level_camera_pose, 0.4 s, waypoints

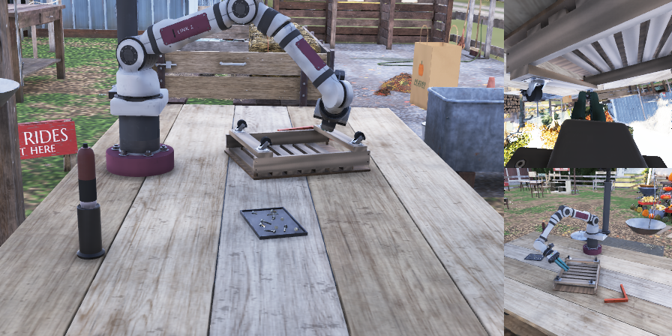R 202 370 1649, 3 50 87, -96 -22 17, 6. Camera 475, 1 28 96, 100 -2 0
R550592662503550587404478517006

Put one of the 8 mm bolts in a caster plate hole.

R548587681468576556406467491005
